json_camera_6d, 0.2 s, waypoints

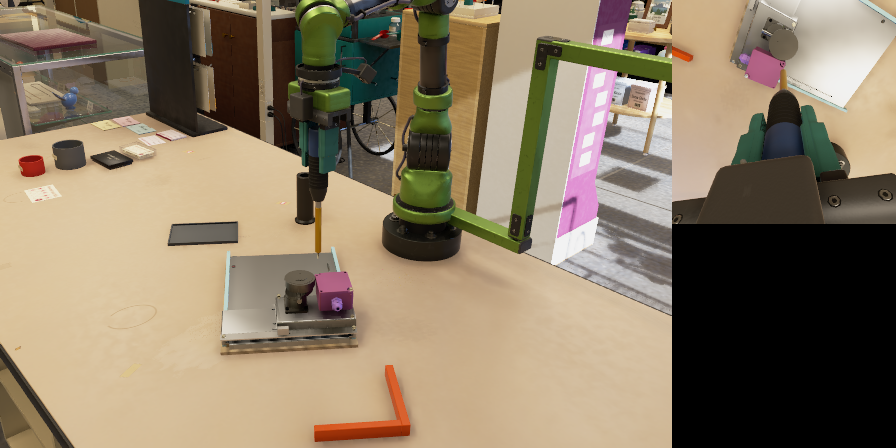R -28 -101 1055, -1 90 44, -68 -33 65, 32. Camera 658, 2 -90 -44
{"arm": {"position": [-0.028, -0.101, 1.055], "rotation": [-0.730, 0.288, -0.620, -0.684, -0.327, 0.653], "gripper": 0.032}}

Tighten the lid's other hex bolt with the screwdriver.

{"arm": {"position": [-0.028, -0.102, 1.055], "rotation": [-0.730, 0.288, -0.620, -0.684, -0.327, 0.653], "gripper": 0.022}}
